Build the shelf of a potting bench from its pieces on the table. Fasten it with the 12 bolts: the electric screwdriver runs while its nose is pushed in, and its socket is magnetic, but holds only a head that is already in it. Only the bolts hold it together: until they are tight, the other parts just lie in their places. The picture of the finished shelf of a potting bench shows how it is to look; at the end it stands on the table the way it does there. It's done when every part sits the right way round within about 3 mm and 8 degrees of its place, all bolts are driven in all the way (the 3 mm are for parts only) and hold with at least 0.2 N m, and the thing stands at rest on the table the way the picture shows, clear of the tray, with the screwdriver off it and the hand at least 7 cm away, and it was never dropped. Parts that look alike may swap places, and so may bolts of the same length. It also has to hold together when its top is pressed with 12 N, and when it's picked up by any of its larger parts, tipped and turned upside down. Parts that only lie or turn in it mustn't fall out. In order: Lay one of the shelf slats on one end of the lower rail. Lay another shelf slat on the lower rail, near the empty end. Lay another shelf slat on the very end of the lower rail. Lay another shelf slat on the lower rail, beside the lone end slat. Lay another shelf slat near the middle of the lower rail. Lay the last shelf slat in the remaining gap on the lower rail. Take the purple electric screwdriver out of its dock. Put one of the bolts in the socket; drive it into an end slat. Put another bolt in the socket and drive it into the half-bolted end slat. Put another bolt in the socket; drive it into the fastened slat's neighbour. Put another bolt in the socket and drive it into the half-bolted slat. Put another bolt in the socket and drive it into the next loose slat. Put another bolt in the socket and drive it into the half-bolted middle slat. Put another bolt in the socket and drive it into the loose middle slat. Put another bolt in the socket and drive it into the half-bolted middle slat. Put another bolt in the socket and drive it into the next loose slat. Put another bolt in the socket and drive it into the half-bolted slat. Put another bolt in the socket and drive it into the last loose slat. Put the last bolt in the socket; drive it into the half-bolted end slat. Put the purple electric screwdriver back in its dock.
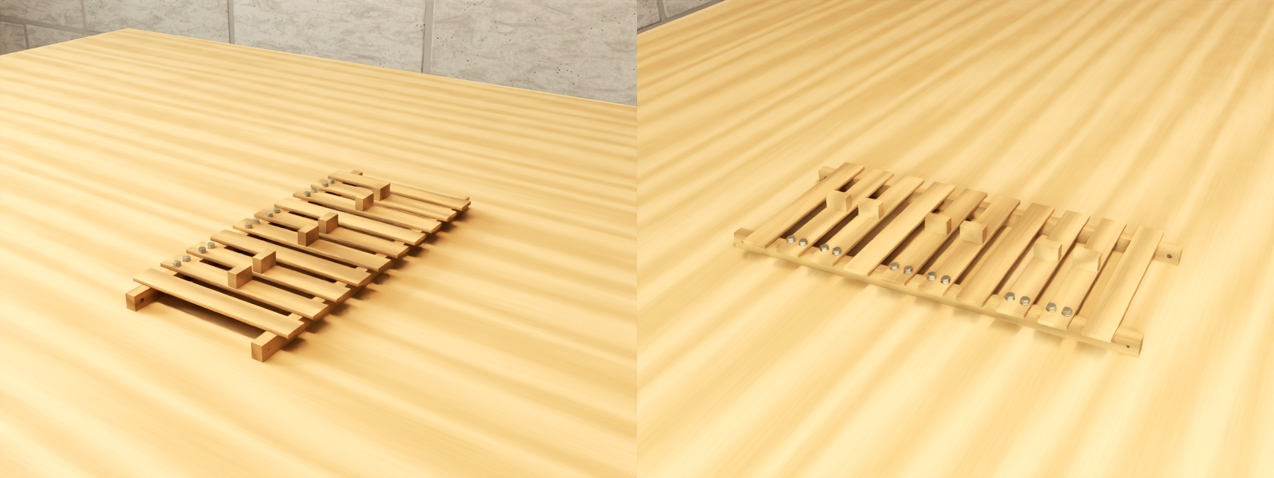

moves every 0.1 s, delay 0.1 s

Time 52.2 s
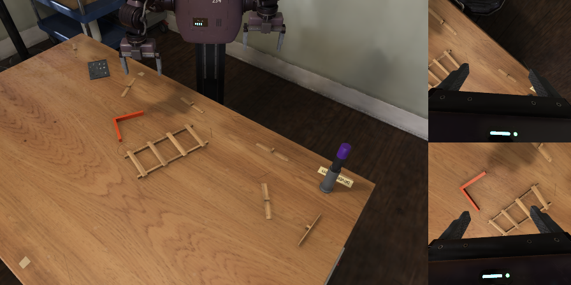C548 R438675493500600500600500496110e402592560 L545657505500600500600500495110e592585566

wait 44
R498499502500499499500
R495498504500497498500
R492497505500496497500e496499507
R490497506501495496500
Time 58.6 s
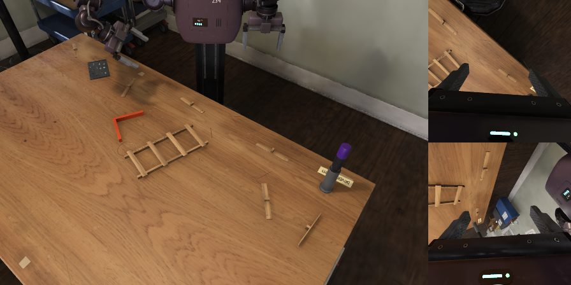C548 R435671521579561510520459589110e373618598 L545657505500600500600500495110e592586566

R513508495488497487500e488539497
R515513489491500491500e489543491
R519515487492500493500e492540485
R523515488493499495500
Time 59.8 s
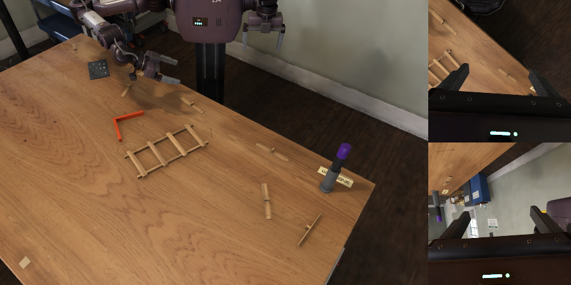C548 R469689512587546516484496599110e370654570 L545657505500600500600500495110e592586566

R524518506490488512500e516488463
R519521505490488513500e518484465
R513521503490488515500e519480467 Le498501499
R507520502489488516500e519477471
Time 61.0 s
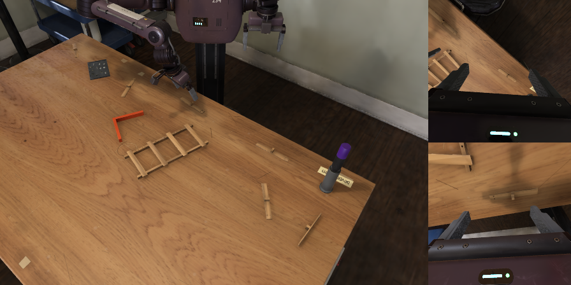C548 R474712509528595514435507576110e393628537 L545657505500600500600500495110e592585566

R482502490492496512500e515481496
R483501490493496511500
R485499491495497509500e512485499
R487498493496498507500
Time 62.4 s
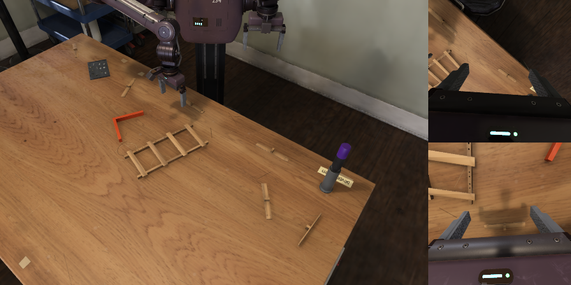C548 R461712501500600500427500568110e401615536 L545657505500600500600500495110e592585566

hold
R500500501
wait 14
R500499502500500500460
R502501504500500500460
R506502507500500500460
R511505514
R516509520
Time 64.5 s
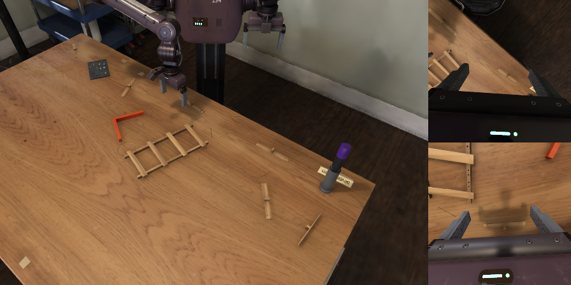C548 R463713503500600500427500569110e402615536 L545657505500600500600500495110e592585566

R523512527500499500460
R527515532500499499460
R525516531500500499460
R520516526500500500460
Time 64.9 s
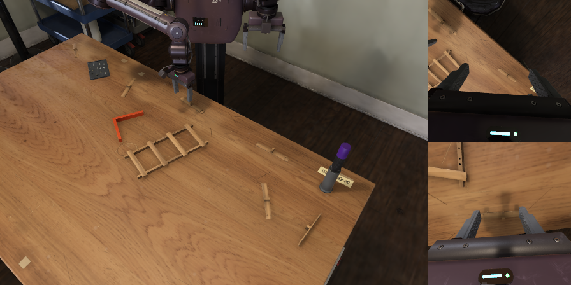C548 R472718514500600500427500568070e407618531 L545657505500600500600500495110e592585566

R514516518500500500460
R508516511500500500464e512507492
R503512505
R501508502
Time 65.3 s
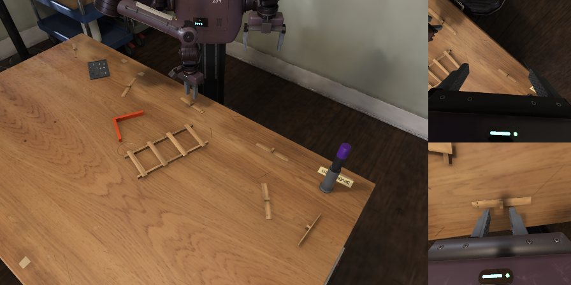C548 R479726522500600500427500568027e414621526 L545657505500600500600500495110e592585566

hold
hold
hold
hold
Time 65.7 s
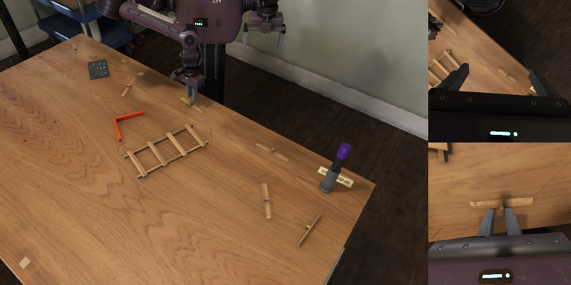C548 R479728522500600500427500568020e415623525 L545657505500600500600500495110e592585566

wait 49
R499502501
R499504502
R498509502
R498514502
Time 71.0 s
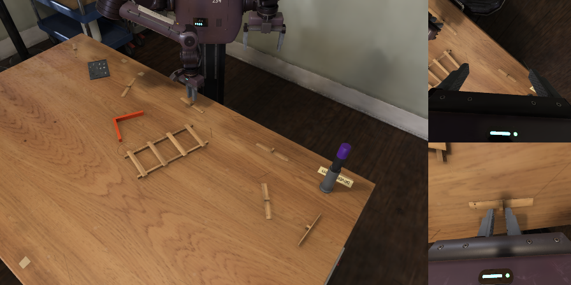C548 R479729522500600500427500568020e415623525 L545657505500600500600500495110e592585566

R498515502
R498514501
R499511501
R500508501
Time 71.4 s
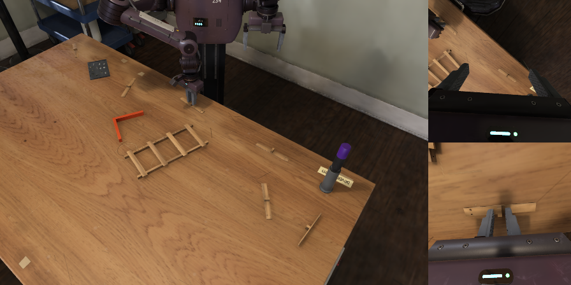C548 R478736522500600500427500568020e415627523 L545657505500600500600500495110e592585566

R500506501
R499504501
hold
hold
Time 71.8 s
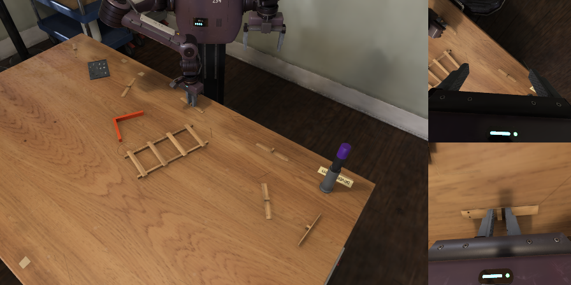C548 R478738522500600500427500568020e416629523 L545657505500600500600500495110e592585567

R500499501499500500480
hold
hold
hold
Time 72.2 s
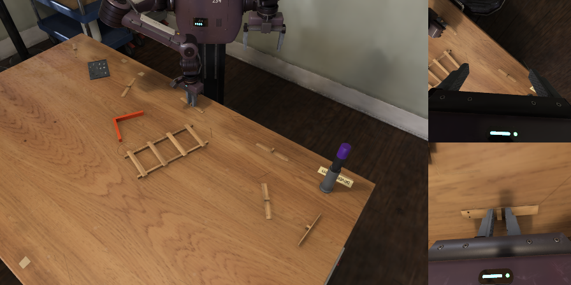C548 R478738523500600499427500568020e416629522 L545657505500600500600500495110e592585567

hold
hold
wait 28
R499496501
R499491500
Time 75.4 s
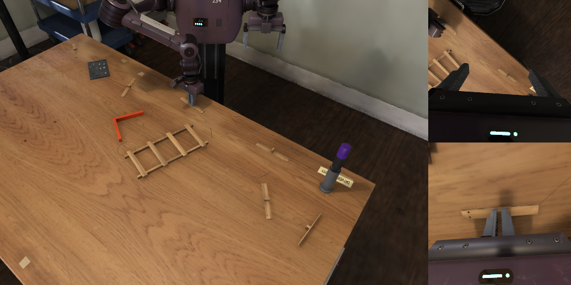C548 R478738523500600499427500568006e416629522 L545657505500600500600500495110e592585567

R498483496500496500500
R495478492500491500500e493483508
R490480483501481500500
R485485474501472500500
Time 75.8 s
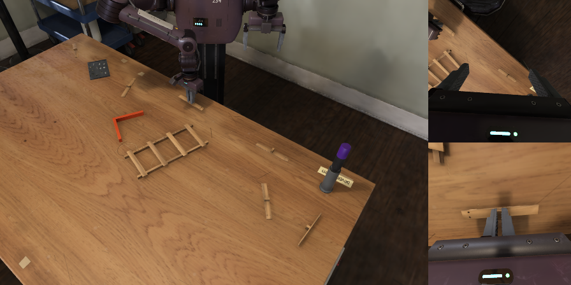C548 R477732520500600499422501563006e414624525 L545657505500600500600500495110e592585566

R484489470500469500500
R483492469500468500500e496488507
R483494469500467500500
R483494469499466500500e497496503
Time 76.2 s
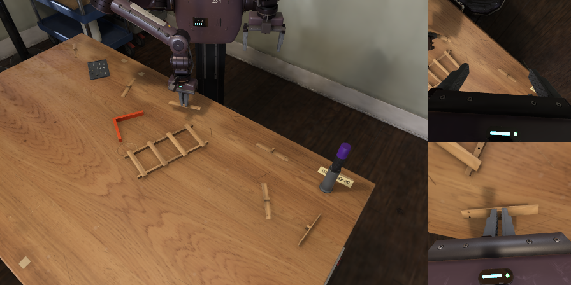C548 R470727508500600500403500523006e410619529 L545657505500600500600500495110e592585566

R483495469499466500500e496503501
R483496468500466500500e497506499
R483497469500466500500e498508498
R483498469500467500500e498511496
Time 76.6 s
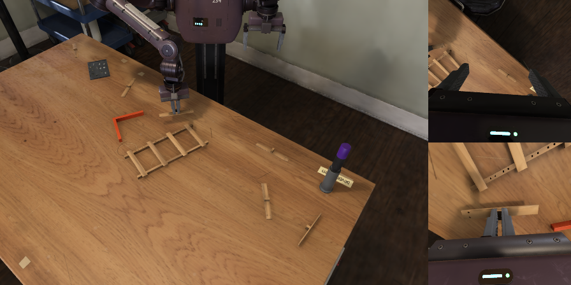C548 R463725493500600500404500471006e408619530 L545657505500600500600500495110e592585566

R483498468500467500500
R483497468499466500500e505507494
R483497468499466500500e505511493
R483499469500466500500e508512492
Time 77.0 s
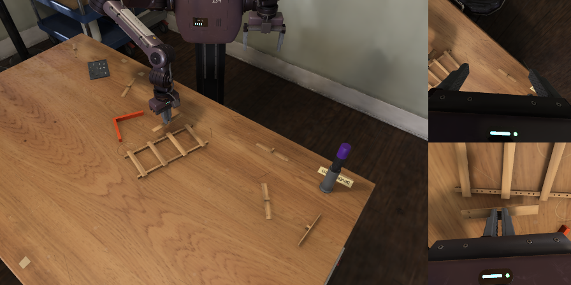C548 R455724479500600500430500428006e409622528 L545657505500600500600500495110e592585566

R483499469500466500500e510512491
R483499469499466500500
R484499469499466500500e517509490
R484499469499466501500
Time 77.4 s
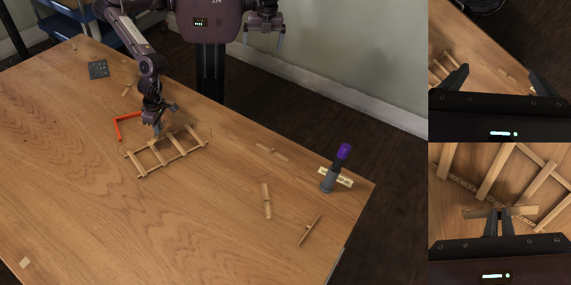C548 R447724465501600500475500403006e412626525 L545657505500600500600500495110e592585567

R484501470500467500500
R484501469500467500500
R485502473499470500500
R487503477499474500500
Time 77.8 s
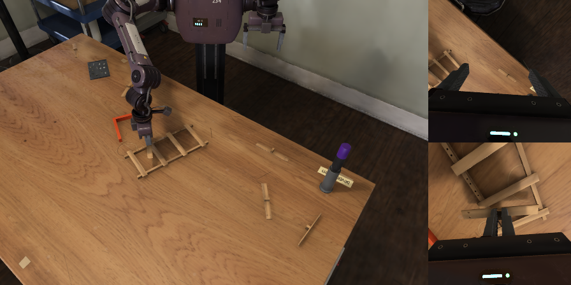C548 R440724451500600501525501403006e422629521 L545657505500600500600500495110e592585567

R490506483499480500500
R494510489499486500500
R496510495499493500500
R499507499
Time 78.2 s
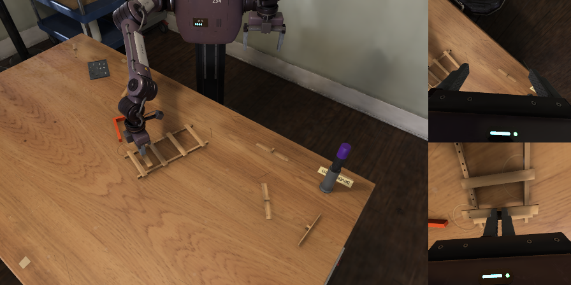C548 R435727442500600500554500416006e430634518 L545657505500600500600500495110e592585567

R499504501
R499501502500500500500
hold
hold
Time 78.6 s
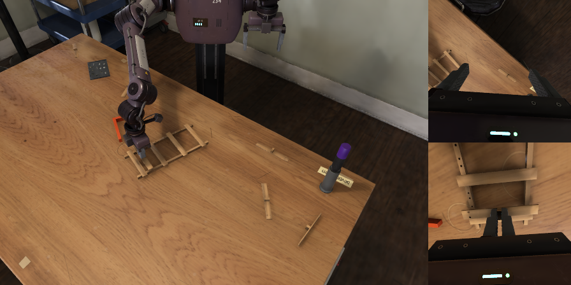C548 R435730442500600500556500417006e431636517 L545657505500600500600500495110e592585567

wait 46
R500501502500500501500
R500503502
R501505502499499502500
R501507502498499503500
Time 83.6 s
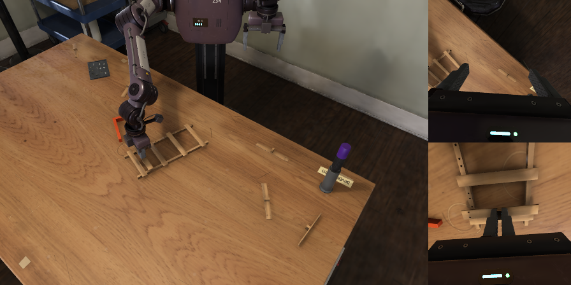C548 R435730442499600500556500417006e431637517 L545657505500600500600500495110e592585567

R501508503
R500507502499500501500
R499505502
R499504502
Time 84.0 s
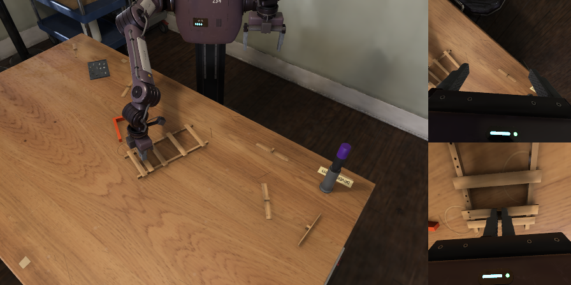C548 R435734442496600498556500417006e431637517 L545657505500600500600500495110e592585567

hold
R500501502
hold
R500500501500500500515
R500500501500500500513
hold
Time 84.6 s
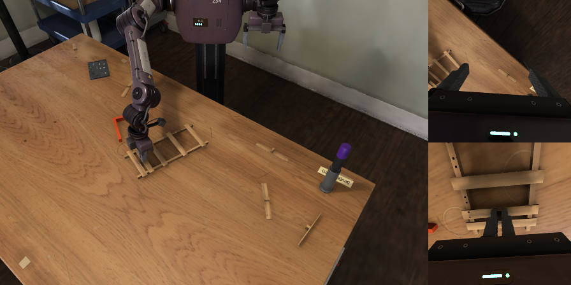C548 R435735442496600498556500417006e431638517 L545657505500600500600500495110e592585567

hold
hold
hold
hold
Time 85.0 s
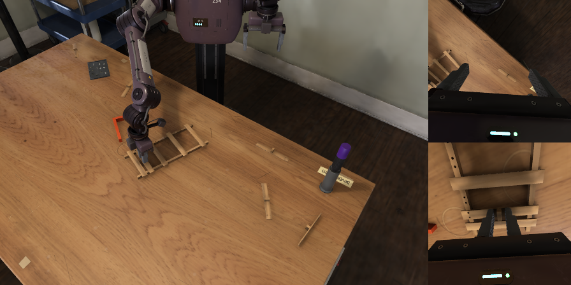C548 R435735442496600498556500417019e432639517 L545657505500600500600500495110e592585567

hold
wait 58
R499496502
R499492502
R500488502
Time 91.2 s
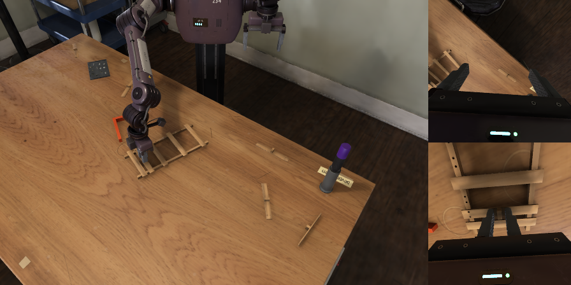C548 R435734442496600498556500417019e431638517 L545657505500600500600500495110e592585567

R500488503
R500490502
R500489502
R500484502
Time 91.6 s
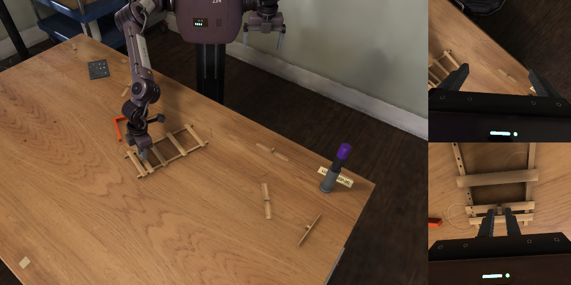C548 R436730442496600498556500417019e431635517 L545657505500600500600500495110e592585567

R500482502
R499488502
R499495502
R499501501
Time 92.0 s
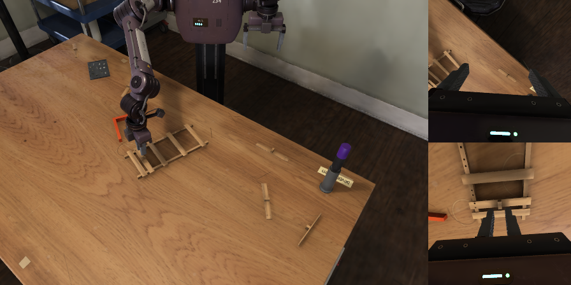C548 R435724442496600498556500417019e431631518 L545657505500600500600500495110e592585567

R500503501
hold
hold
hold
hold
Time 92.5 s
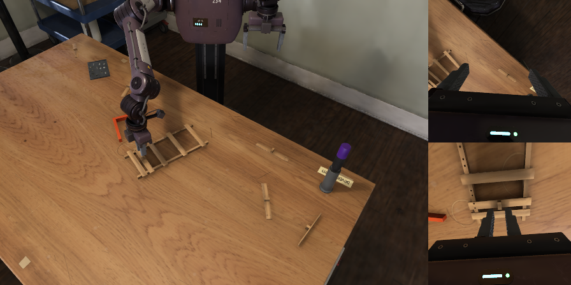C548 R436725442496600498556500417019e431632518 L545657505500600500600500495110e592585567

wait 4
R499495502 L500495501
R499489502 L500489501e498489497
R499482502 L499483502e500481496
R500477502 L499478502e500476495
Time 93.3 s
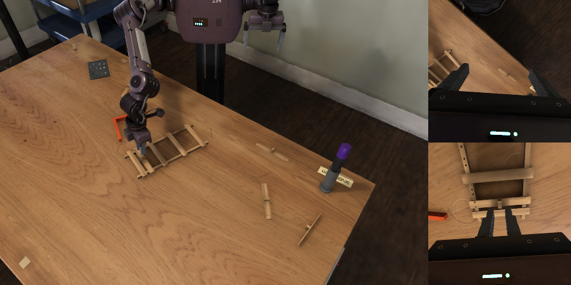C548 R435723442496600498556500417019e431629518 L545655504500600500600500495110e592584567

R500474502 L500474502e499473496
R500470501e504477498 L500469501e498469496
R500467502e503473497 L500467501e499464496
R500466502e503471497 L500466501e501461495
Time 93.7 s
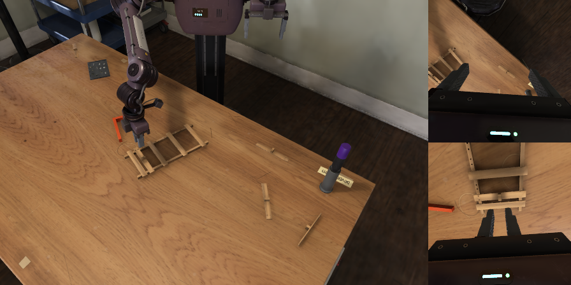C548 R435711442496600498556500417019e431618518 L545644505500600500600500495110e592573567

R499466502e503470496 L499466501e502457494
R500468502e504470495 L499469502e503455494
R500472502e504473494 L500472501e503454494
R500477501e504476493 L500477501e503455494
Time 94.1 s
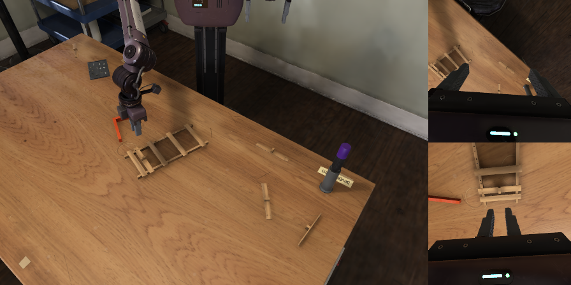C548 R435697442496600497556500417019e430605519 L545629505499600500600501495110e591563567

R499482501e504481493 L499483501e503459494
R499489501e504487493 L499489501e503466494
Re504495494 L500495501e503475494
L500498501e503485494
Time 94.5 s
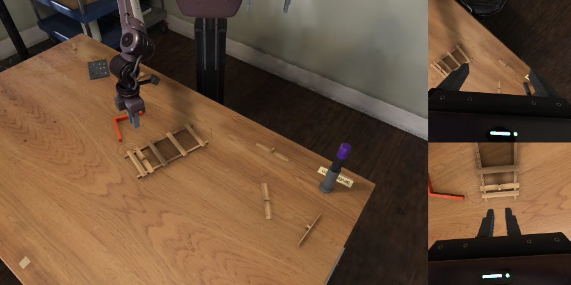C548 R435689442496600498556500417019e431597519 L545621505500600500600500495110e591553567

hold
R500499502
hold
hold
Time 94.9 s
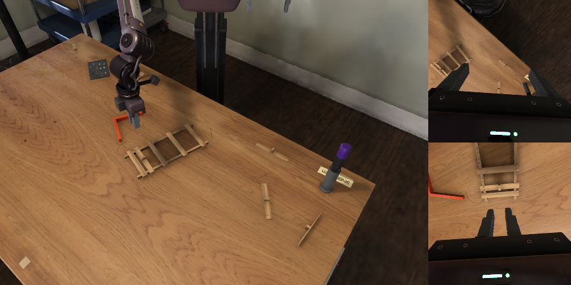C548 R436689442496600498556501417019e431595518 L545621505500600500600500495110e592549567

hold
hold
hold
hold
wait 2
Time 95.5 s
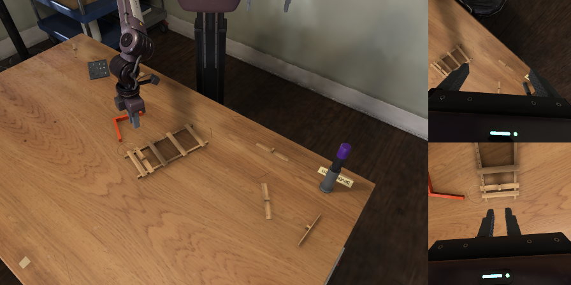C548 R435689442496600498556500417019e431595518 L545621505500600500600500495110e592549567

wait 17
R499499503
R498500507500501500500
R496502512500503500500
R494505520500504499500
R491508529500505499500
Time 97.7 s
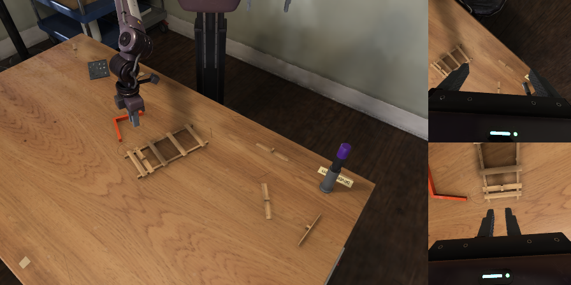C548 R435690445496600498554500416019e428594519 L545621505500600500600500495110e592549567

R488510539500508500500
R486512547500510499500e456497518
R486512549500510499500e452505521
R485512548500509499500
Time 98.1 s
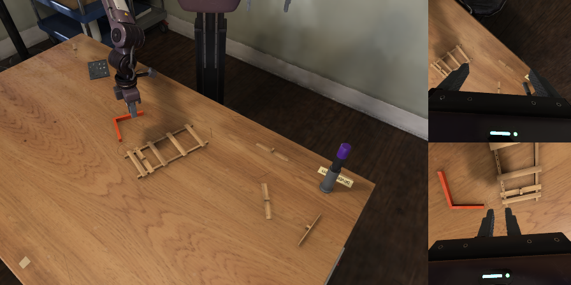C548 R429695462497600498543500410019e410590526 L545621505500600500600500495110e592549567

R485513548500509499500e459513524
R485513548500510499500
R485513548501510500500e466515527
R486513548501510500500e468519529
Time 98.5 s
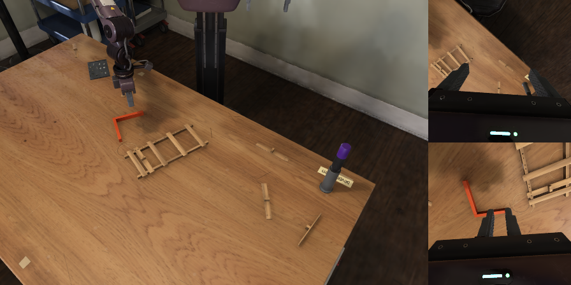C548 R423700483498600498529498404019e391594538 L545621505500600500600500495110e592549567

R486514548500510499500
R486515548500510499500e473521535
R486514548501509500500
R486513548501509500500e479521540
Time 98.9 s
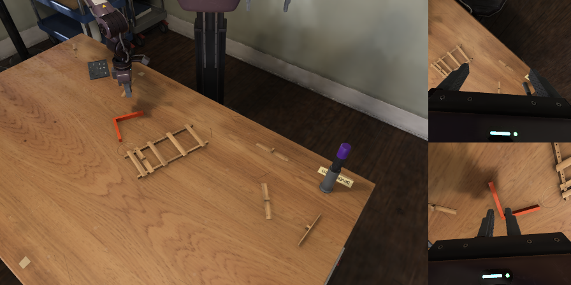C548 R417707504499600498514499401019e377603554 L545621505500600500600500495110e592549566

R487513547500510499500 L501500501e499499497
R487513548500510499500e485515544
R487513548500510500500 Le501496496
R486515549501510500500
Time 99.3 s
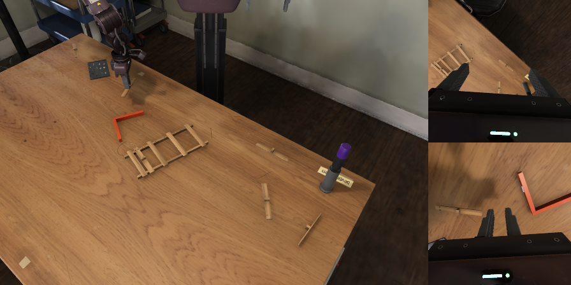C548 R411713525499600499500499400019e369609573 L545621505500600500600500495110e592550567

R487515548500509499500
R488517547500509500500e499507549
R488514541501508500500e502499539 Le499500499
R490513533501507500500
